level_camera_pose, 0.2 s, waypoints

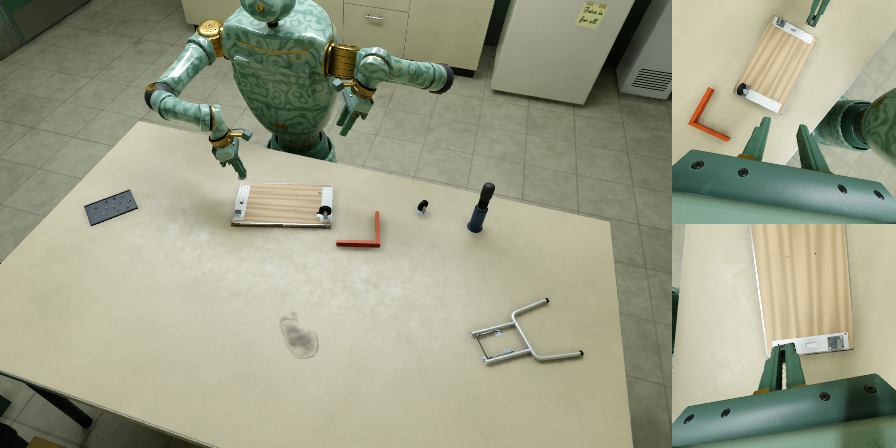R -292 992 1066, 30 95 -3, 7 -6 -100, 7. L 23 840 1096, -41 91 -9, -20 0 98, 37. Base. Camera 1854, 0 76 65, 100 -1 0
R427748516530595497507494400007 L506710524459591491480500598037 B500500500

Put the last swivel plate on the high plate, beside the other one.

R426752516527596499500499400000
